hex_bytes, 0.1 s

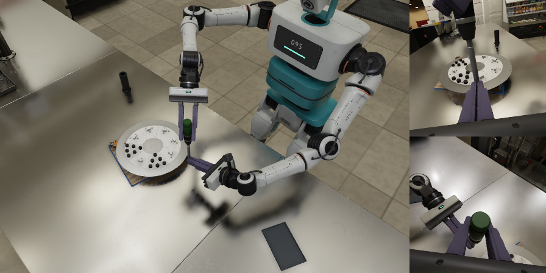R -48 764 655, -3 71 -71, -100 0 5, 30. L -37 914 664, -72 35 60, 64 0 76, 1. Base. Camera 1025, 1 76 65, 100 -1 0

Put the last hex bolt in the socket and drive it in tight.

800800800800800800FF4800800800800800800FF1800800800
